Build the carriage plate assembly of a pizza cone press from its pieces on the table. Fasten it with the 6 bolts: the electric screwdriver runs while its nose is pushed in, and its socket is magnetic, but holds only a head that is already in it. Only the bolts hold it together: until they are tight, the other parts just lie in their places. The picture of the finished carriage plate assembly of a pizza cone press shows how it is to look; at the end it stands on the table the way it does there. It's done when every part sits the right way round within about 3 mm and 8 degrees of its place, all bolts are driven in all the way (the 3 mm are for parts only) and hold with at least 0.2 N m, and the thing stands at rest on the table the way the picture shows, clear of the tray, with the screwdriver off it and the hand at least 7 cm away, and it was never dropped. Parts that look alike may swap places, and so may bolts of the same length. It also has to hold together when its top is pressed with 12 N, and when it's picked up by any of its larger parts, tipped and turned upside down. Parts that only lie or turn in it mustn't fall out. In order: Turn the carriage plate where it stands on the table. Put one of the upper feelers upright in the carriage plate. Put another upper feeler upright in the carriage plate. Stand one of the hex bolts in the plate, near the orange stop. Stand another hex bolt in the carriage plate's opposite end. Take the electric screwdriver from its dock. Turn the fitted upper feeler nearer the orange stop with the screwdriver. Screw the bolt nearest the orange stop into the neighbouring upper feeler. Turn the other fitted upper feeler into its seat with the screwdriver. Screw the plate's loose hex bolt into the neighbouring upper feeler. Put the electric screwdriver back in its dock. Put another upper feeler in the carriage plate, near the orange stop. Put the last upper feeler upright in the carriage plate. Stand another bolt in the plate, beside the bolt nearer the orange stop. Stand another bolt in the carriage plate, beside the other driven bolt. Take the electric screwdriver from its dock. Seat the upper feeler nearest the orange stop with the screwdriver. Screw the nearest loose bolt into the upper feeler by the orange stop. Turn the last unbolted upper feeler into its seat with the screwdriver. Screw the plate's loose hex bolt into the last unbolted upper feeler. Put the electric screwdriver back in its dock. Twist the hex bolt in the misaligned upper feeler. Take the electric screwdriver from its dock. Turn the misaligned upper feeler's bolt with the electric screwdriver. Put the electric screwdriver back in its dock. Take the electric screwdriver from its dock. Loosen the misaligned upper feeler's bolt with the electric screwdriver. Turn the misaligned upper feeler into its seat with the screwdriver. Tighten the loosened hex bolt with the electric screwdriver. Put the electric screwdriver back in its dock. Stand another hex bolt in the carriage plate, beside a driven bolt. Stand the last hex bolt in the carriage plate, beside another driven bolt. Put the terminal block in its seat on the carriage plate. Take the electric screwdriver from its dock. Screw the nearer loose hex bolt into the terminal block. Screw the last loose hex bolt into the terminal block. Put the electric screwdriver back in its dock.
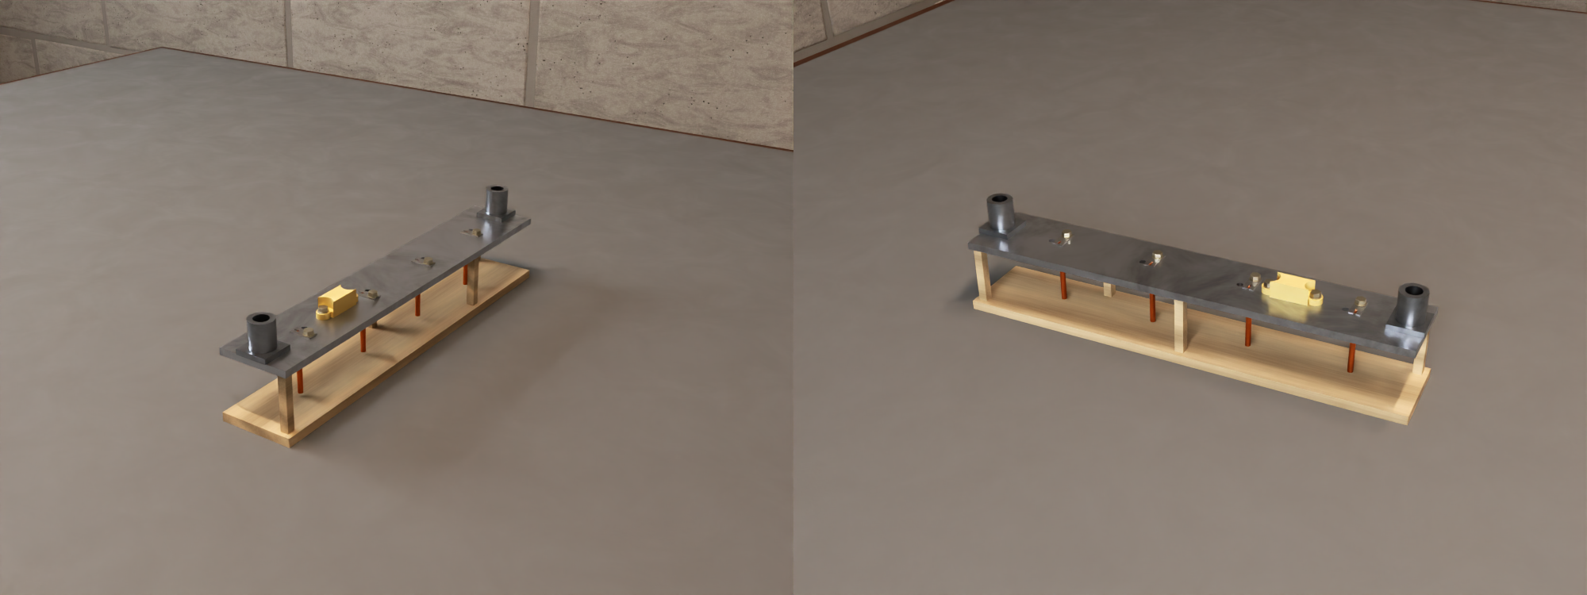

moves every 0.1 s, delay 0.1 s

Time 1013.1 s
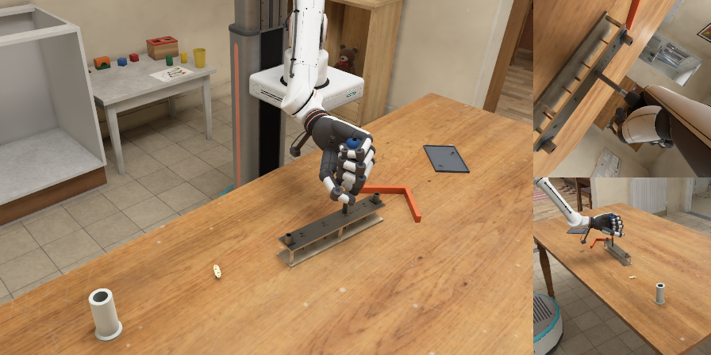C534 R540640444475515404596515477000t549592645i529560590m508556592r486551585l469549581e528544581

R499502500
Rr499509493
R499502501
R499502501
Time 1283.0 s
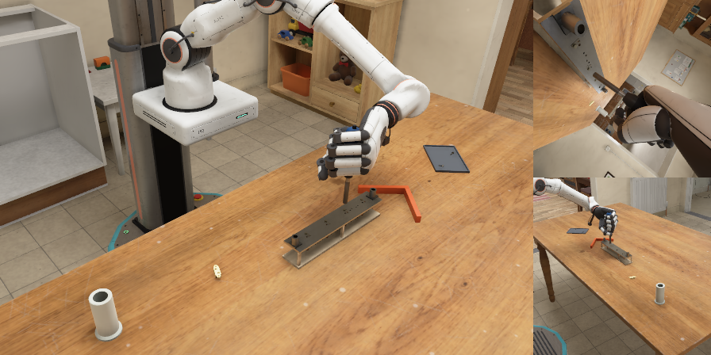C534 R525635467402516494509517402000t549592646i529559591m508555594r486550587l470548581e504565554

Ri501507492
Rl499509494
hold
Rl498509494
Rm500507488
hold
hold
hold
hold
Rl498508493
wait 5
Rl499508493
hold
Ri500507491
hold
Rr500511489
hold
Ri501507492
hold
hold
hold
Rm501507489l499509494
Rr499511489
hold
hold
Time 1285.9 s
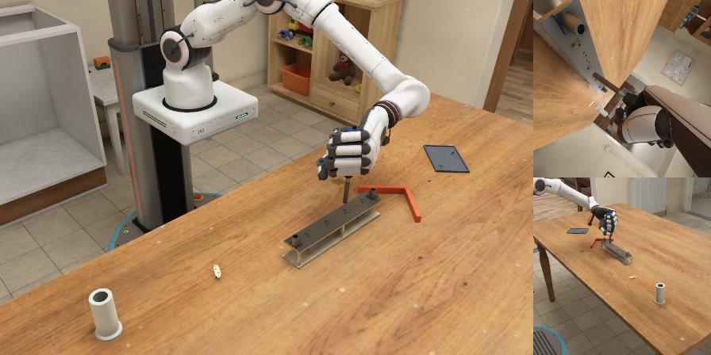C534 R525635467402516494509517402000t549591646i529559591m508555594r486550587l470548582e504565554

hold
Ri501507492
hold
hold
hold
Rl498508494
hold
hold
Rr498511489
hold
hold
hold
Rm500507489l499508493
hold
hold
Rr499511490
hold
hold
hold
hold
Ri501507493
hold
hold
hold
Rr500511489
hold
hold
hold
hold
hold
hold
Rr499511489
hold
Rl498508494
hold
hold
hold
hold
hold
Rm501507489
Rr498510489
hold
Rl499508493
hold
hold
hold
Rr499511490
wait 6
Rr499511490
hold
R499500500
R499502500499501498500
R499504499
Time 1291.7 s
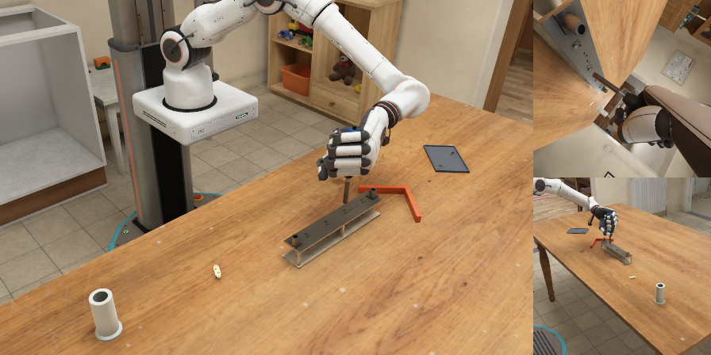C534 R525635467402517494509517402000t549591646i529559591m508555594r486550586l470548581e504565554

R499505499l499508494
R499505499m500507489
R499503500
Ri500507492l499508494
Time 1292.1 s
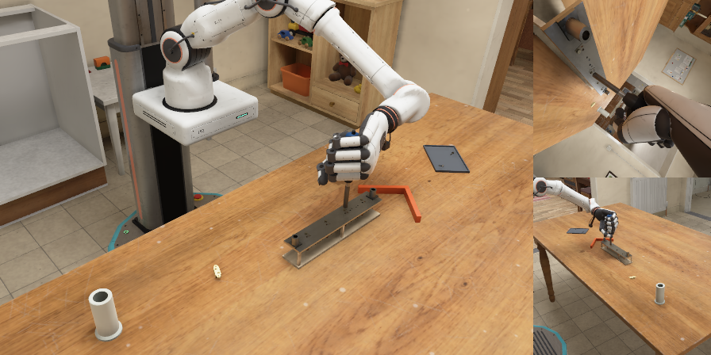C534 R525637467402517494508517402000t549591646i529559591m508555594r486550586l470548582e505566553

R499500501
hold
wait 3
R498498500
R497498499
